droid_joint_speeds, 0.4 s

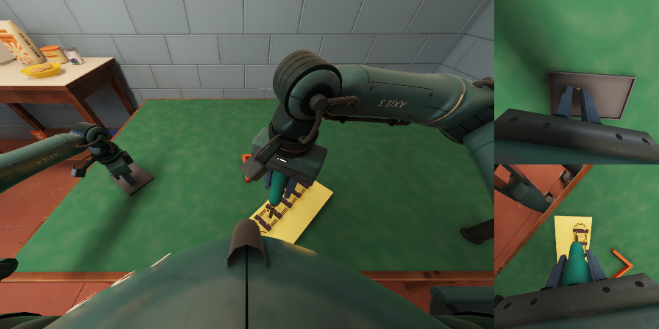R joints 93 29 -78 127 -80 99 -51, 305 -66 215, 1 0 -100, 50 86 1, 35. L joints 61 64 -73 83 -101 79 153, 473 428 15, 0 0 -100, 70 71 0, 17. Torso joints 338. Base. Head 0 48. Camera 108 0 504, 67 0 -74, 0 -100 0

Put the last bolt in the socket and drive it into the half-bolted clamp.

[0.00, 0.00, 0.00, 0.00, 0.00, 0.00, 0.00, 0.99, 0.04, 0.03, 0.02, 0.05, 0.01, 0.06, -0.05, 0.85, 0.000, 0.000, 0.000, 0.000, 0.00, 0.00]
